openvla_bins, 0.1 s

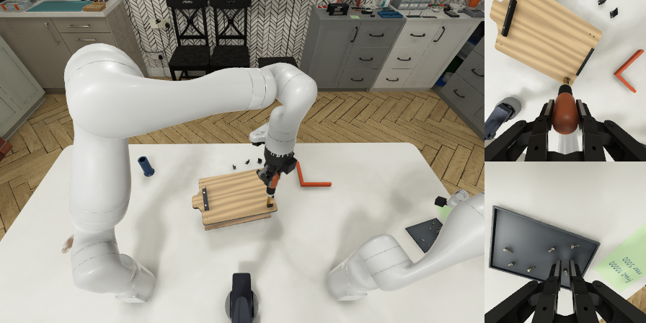R 752 256 815, -1 64 77, 81 -45 38, 12. L 95 48 677, -1 63 77, 76 -50 42, 34. Camera 1581, 0 -63 -77

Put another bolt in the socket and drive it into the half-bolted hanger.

128 128 128 128 128 128 36 128 128 128 128 128 128 1
